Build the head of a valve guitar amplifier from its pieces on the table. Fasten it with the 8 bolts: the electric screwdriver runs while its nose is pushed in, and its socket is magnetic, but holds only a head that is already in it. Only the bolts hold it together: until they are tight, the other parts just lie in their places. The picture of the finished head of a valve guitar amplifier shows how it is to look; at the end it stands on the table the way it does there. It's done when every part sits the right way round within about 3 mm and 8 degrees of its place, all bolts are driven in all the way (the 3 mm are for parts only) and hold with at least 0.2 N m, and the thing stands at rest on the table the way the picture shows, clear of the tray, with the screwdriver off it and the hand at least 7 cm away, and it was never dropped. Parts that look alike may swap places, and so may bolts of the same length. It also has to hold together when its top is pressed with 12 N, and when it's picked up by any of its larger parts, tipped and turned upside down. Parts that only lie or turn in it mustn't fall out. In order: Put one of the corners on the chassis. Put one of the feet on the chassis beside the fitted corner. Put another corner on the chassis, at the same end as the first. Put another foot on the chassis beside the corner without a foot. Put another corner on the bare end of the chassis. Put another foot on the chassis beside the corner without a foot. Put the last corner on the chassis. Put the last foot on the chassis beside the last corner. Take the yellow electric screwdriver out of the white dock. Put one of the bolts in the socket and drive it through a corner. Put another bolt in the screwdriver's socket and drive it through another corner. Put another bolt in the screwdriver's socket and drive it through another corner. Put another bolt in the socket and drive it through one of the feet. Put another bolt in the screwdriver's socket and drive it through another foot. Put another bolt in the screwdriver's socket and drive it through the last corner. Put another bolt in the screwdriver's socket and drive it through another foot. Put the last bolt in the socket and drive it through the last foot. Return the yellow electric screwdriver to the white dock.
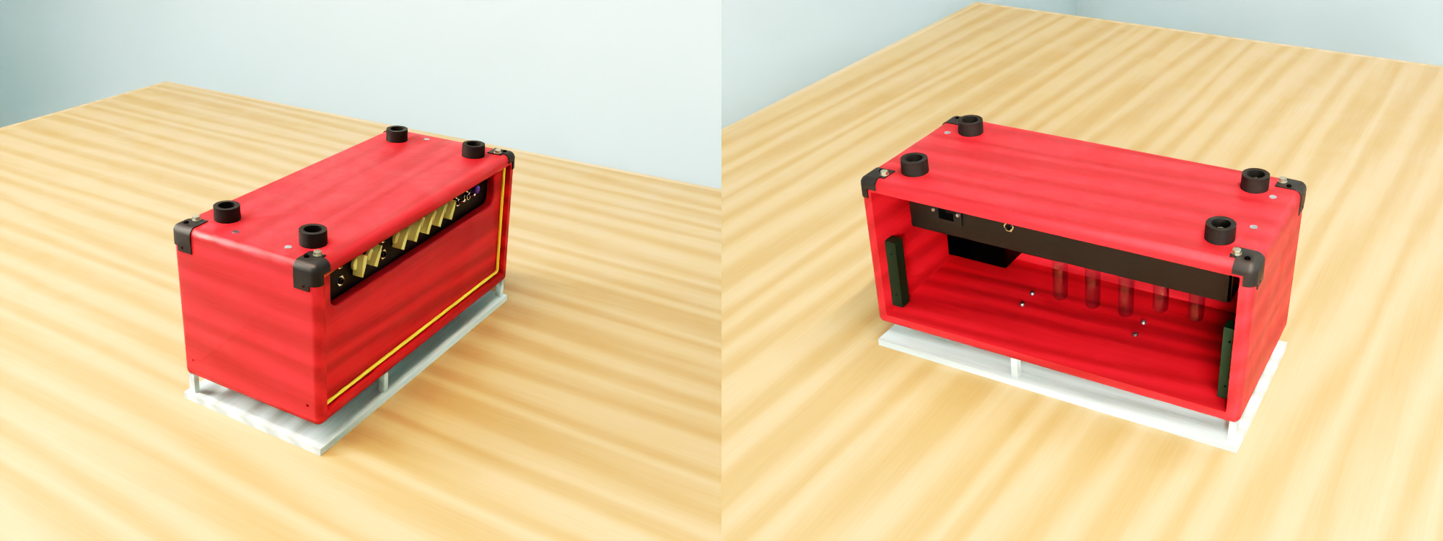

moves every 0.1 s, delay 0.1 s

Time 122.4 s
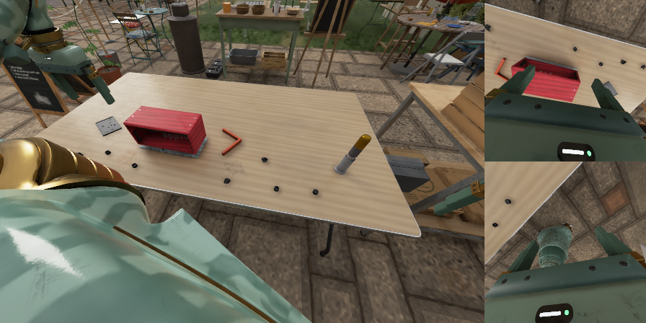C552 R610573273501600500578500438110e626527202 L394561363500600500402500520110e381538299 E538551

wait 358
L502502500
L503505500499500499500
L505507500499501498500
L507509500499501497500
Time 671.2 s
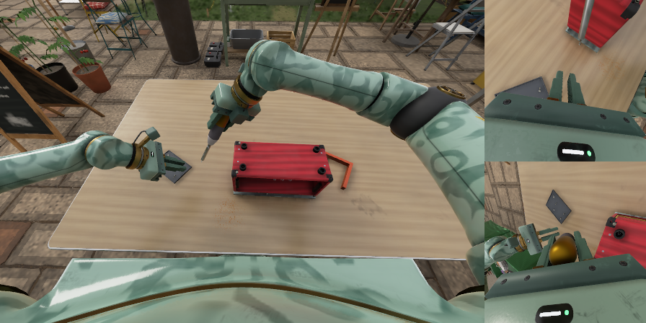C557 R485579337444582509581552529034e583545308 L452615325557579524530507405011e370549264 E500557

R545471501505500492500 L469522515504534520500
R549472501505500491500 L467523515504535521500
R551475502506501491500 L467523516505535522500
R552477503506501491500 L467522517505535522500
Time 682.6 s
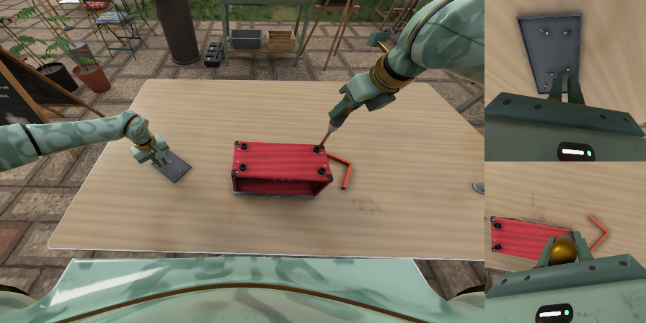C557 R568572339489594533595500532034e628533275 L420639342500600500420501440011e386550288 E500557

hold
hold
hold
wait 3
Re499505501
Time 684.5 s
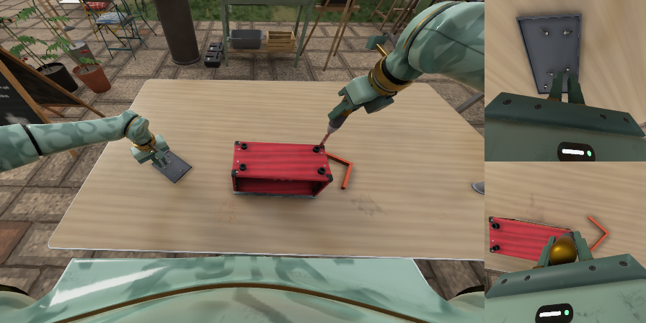C557 R568573339490594534595499532034e628535275 L420639342500600501420501440011e386550288 E500557

hold
R500504499
hold
hold
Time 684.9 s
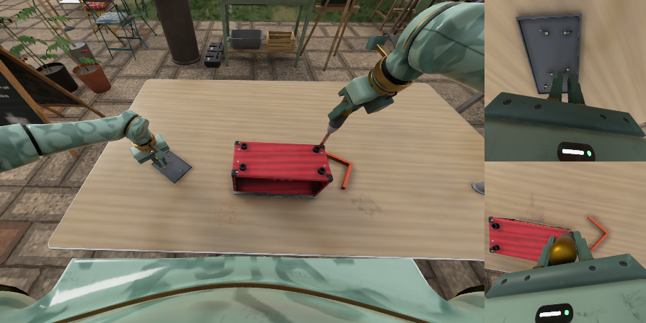C557 R568573339490594534595499532034e628535275 L420639342500600501420501440011e386550288 E500557

R499504499
R499505499
hold
R499505499
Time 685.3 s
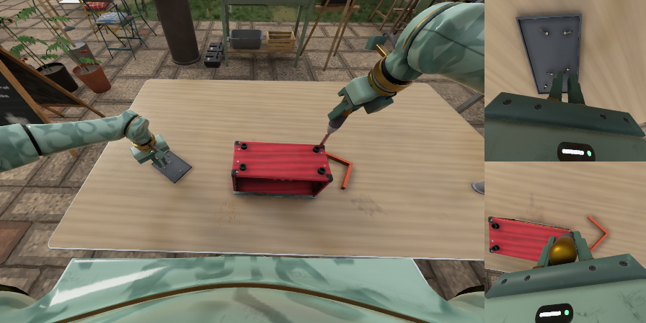C557 R568573340490594534595499532034e628535275 L420639342500600501420501440011e386550288 E500557

hold
hold
hold
hold
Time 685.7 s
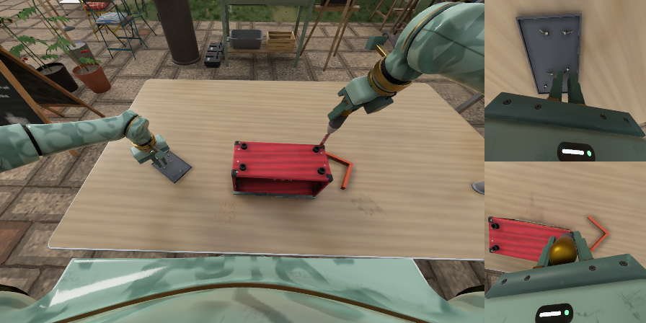C557 R568573340490594534595499532034e628535275 L420639342500600501420501440011e386550288 E500557

hold
hold
R500505498
R500506498
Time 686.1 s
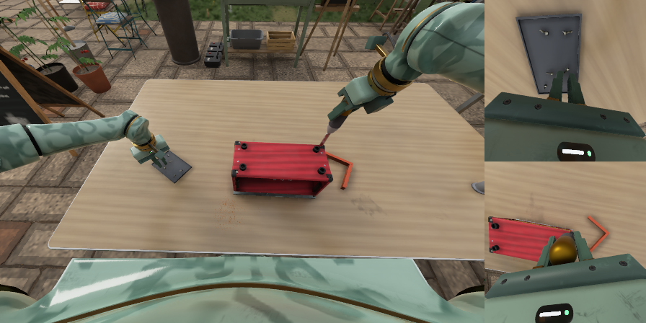C557 R568573339490594534595499532034e628535275 L420639342500600501420501440011e386550288 E500557

hold
R499506499
hold
hold
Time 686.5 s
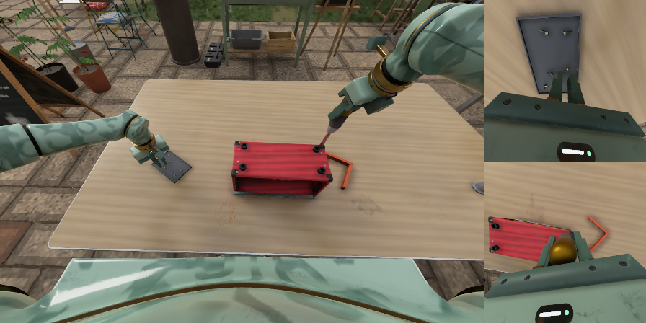C557 R568573339490593534595499532034e629535275 L420639342500600501420501440011e386550288 E500557

hold
hold
R500507499
hold
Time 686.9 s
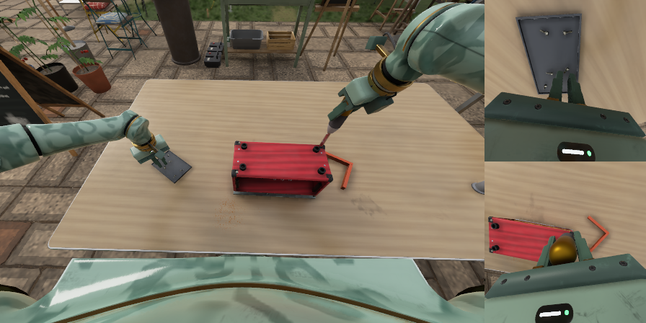C557 R568573339490593534595499532034e628535275 L420639342500600501420501440011e386550288 E500557

hold
R499507499
hold
hold
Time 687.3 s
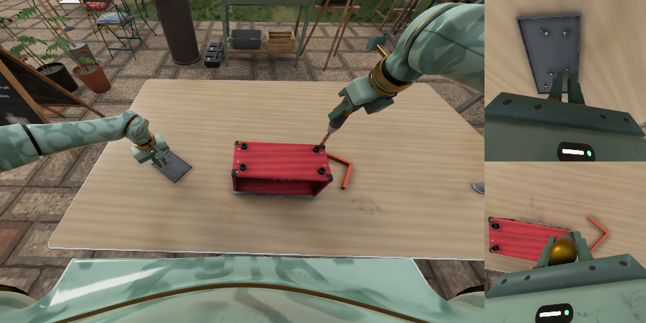C557 R568573339490593534595499532034e629535275 L420639342500600501420501440011e386550288 E500557

R499507500
hold
hold
hold
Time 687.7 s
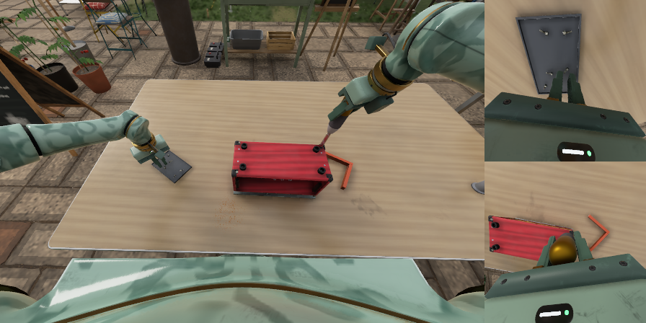C557 R568573339490594533595499532034e628535275 L420639342500600501420501440011e386550288 E500557

hold
hold
hold
hold
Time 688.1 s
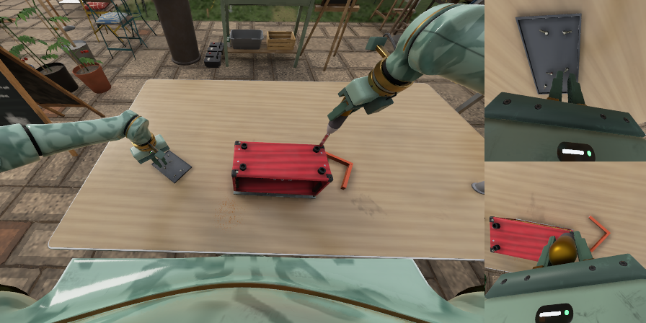C557 R568574339489593534595500532034e629535275 L420639342500600501420501440011e386550288 E500557

R500507500
hold
hold
hold
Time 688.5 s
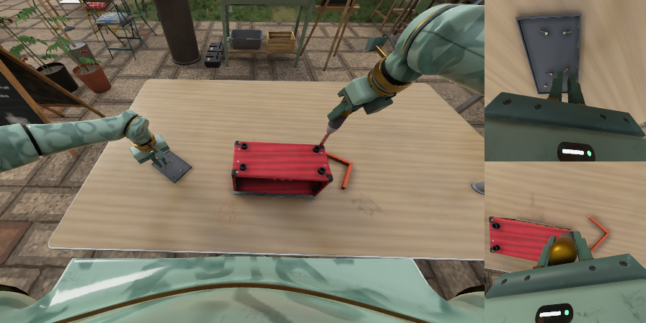C557 R568574340489594533595500532034e628535275 L420639342500600501420501440011e386550288 E500557

hold
hold
hold
hold
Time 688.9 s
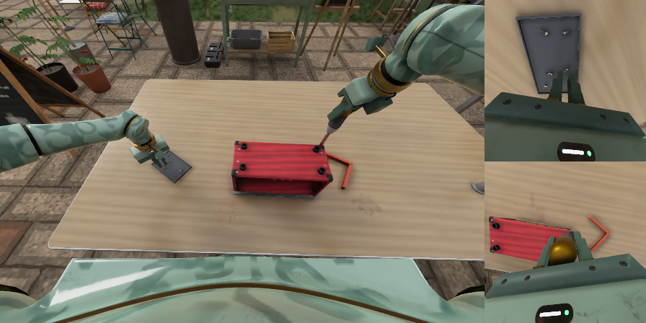C557 R568574340489594533595500532034e628535275 L420639342500600501420501440011e386550288 E500557

hold
hold
hold
hold
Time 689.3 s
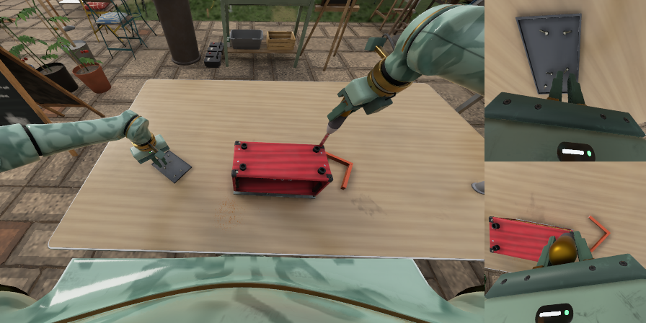C557 R568574340489594533595500532034e628535275 L420639342500600501420501440011e386550288 E500557

hold
hold
hold
hold
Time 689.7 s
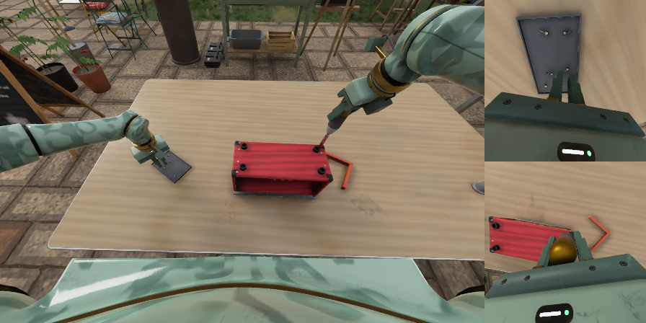C557 R568574340489594533595500532034e628536275 L420639342500600501420501440011e386550288 E500557

hold
hold
hold
hold
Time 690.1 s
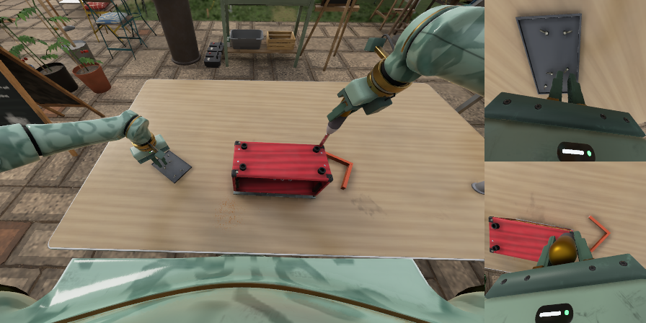C557 R568574339489594533595500532034e628536275 L420639342500600501420501440011e386550288 E500557

hold
hold
hold
hold
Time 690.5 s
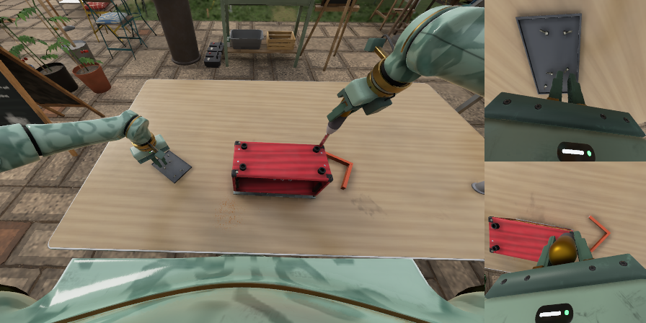C557 R568574339489594533595500532034e628536275 L420639342500600501420501440011e386550288 E500557

hold
hold
hold
hold
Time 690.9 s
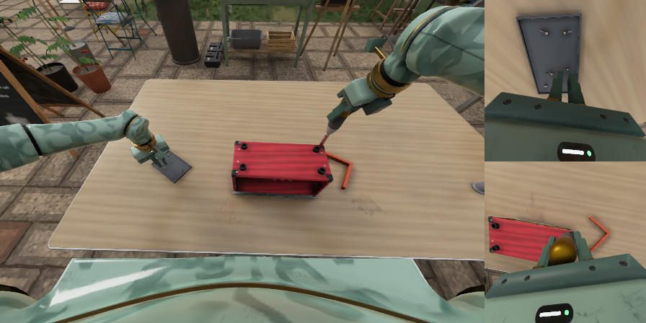C557 R568574339489594533595500532034e628536275 L420639342500600501420501440011e386550288 E500557

hold
hold
hold
hold
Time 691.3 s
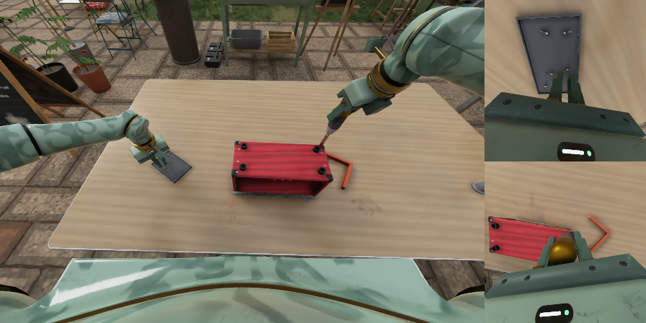C557 R568574339489594533595500532034e628536275 L420639342500600501420501440011e386550288 E500557

hold
hold
hold
hold
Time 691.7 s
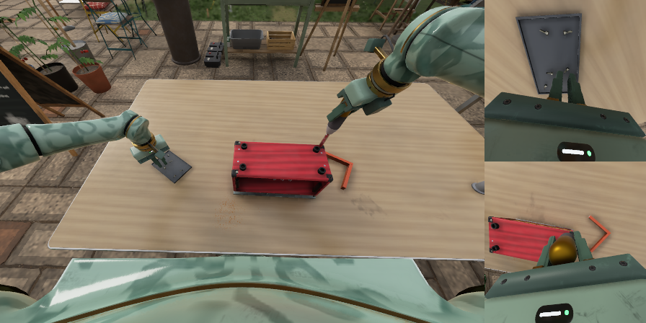C557 R568574339489594533595500532034e628536275 L420639342500600501420501440011e386550288 E500557

hold
hold
hold
hold
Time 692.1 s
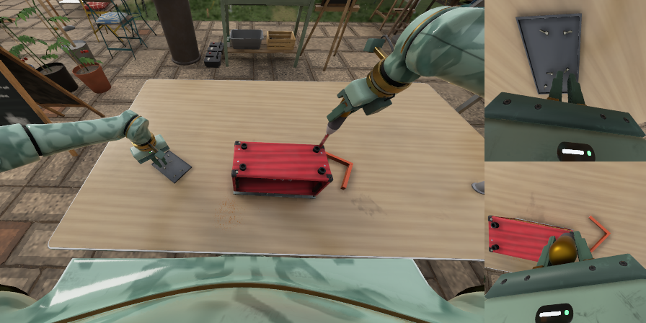C557 R568574339489594533595500533034e628536275 L420639342500600501420501440011e386550288 E500557

hold
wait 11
R501500499
R501496499
R501490499
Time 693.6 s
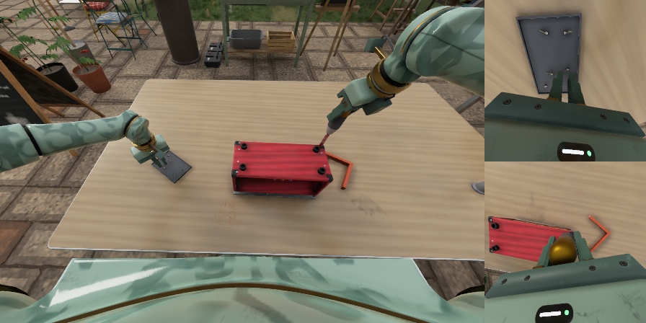C557 R568574339489594533595500532034e628535275 L420639342500600501420501440011e386550288 E500557

R501483499
R501479499
R499483499
R499490500
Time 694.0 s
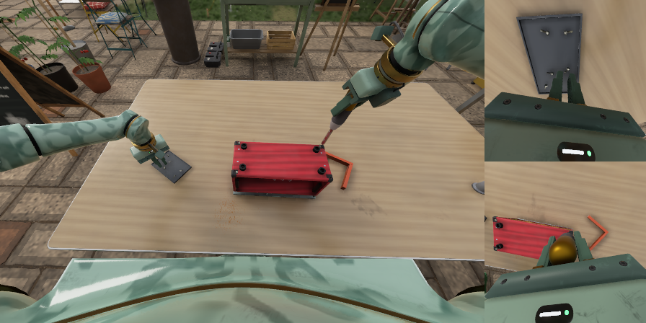C557 R568569339489594532595500532034e628533275 L420639342500600501420501440011e386550288 E500557

hold
hold
hold
hold
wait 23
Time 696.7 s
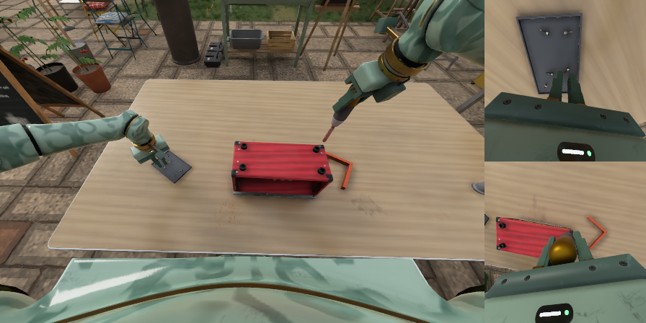C557 R568566339489594533595500532034e628532276 L420639342500600500420501440011e386550288 E500557

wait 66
L500501500500502500500
L500503500500505500500
L499505500500506500500
L499505501500505500500
L499505501500503500500
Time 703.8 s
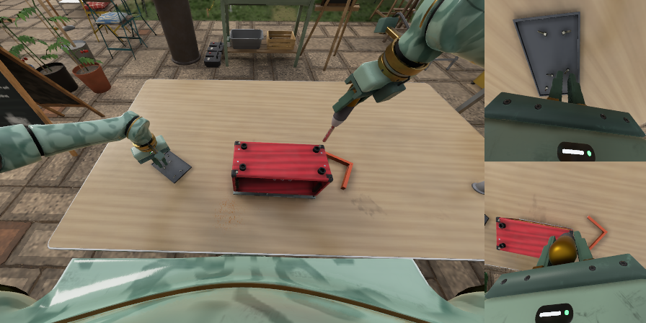C557 R568566339489594533595500532034e628532276 L420640342500600500417501444011e387550288 E500557

L500505499
L500504499
L500503500
L500502500
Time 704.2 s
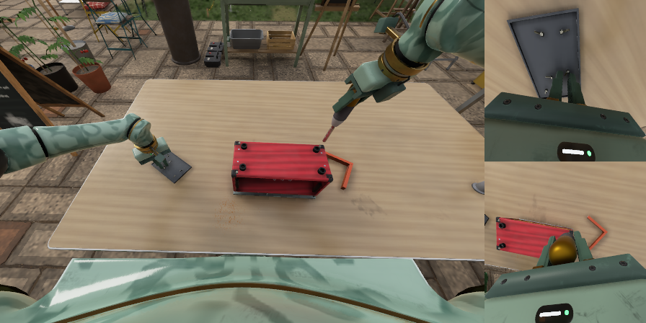C557 R568566339489594533595500532034e628532276 L420643342500600500416500446011e387551289 E500557

L500501500
L500501500
L500502499
L500499499
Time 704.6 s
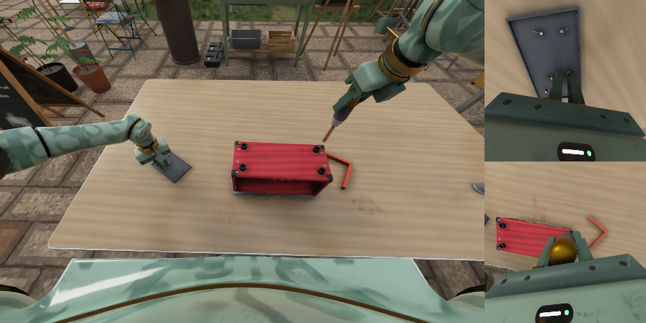C557 R568566339489594533595500532034e628532276 L420643343500600500416500446011e388552289 E500557

hold
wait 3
L500500500
hold
hold
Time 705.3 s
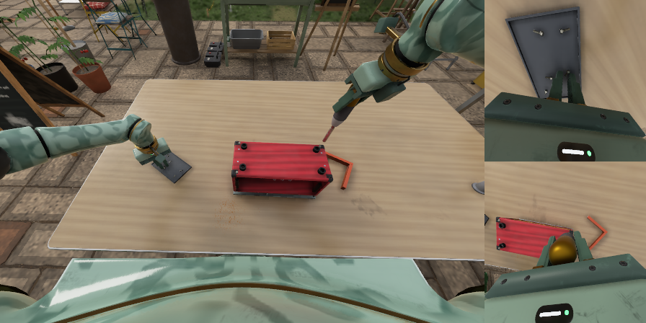C557 R568566339489594533595500532034e628532276 L420643342500600500416500446011e388552289 E500557

L500500499500500500497
L500500499500500500508
L500500499500501500497
L500500499500500500497
hold
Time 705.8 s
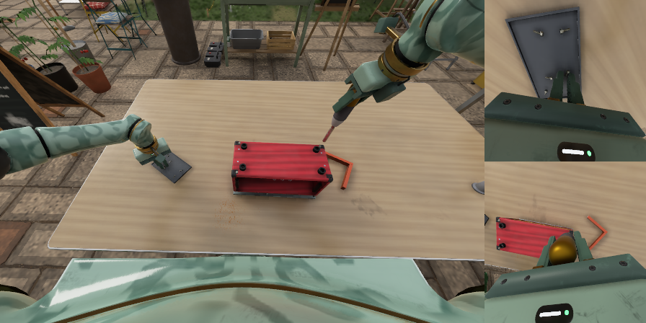C557 R568566339489594533595500532034e628532276 L420643342500600500415500447009e388552289 E500557

L500500499500500500497
hold
hold
L500500500500500500508
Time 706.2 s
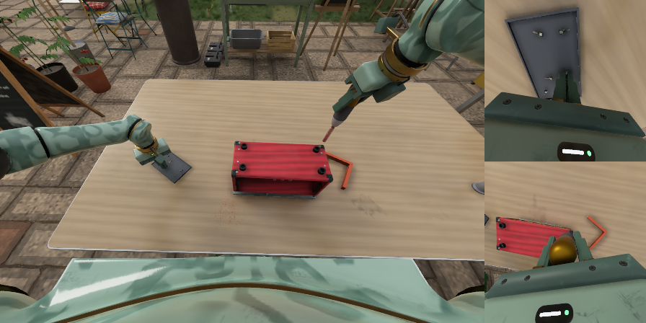C557 R568566339489594533595500532034e628532276 L420643342500600500415500447002e388552289 E500557

hold
hold
L500500500500500500508
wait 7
L500500499501500500490
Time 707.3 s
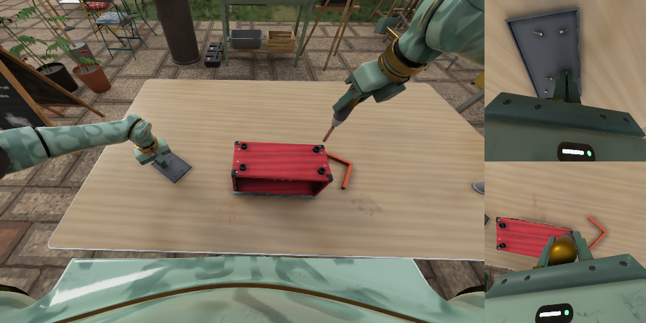C557 R568566339489594533595500532034e628532276 L420643342500600500415500447002e388552289 E500557

hold
L500500500500500500500
hold
hold
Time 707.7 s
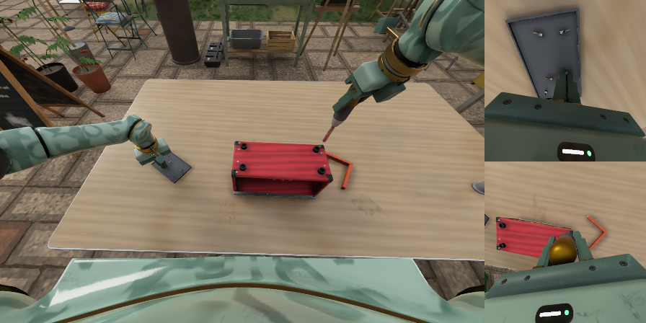C557 R568566339489594533595500532034e628532276 L420643342500600500415500447001e388552289 E500557

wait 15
R500497499 L500499499
R499495499 L500496499
R494492499500500501500 L503491498500497498500
R485489498499500503500 L509486495499491495500
